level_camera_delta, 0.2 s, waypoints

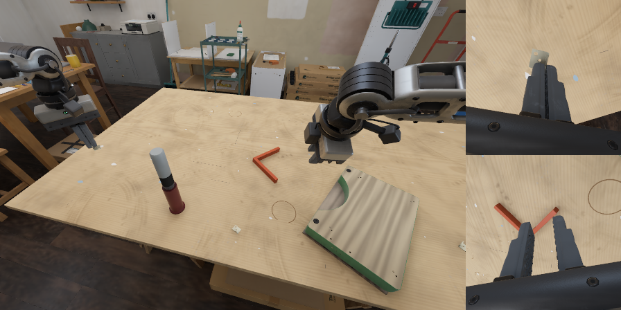R 200 295 331, 7 91 40, -9 40 -91, 22. L -404 314 402, 0 100 0, -78 0 -63, 1. Base. Head 4 42. Camera 495, 0 67 74, 100 0 0

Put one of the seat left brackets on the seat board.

R461522479488490498503 L500500500500500500499 B500500500 E499500
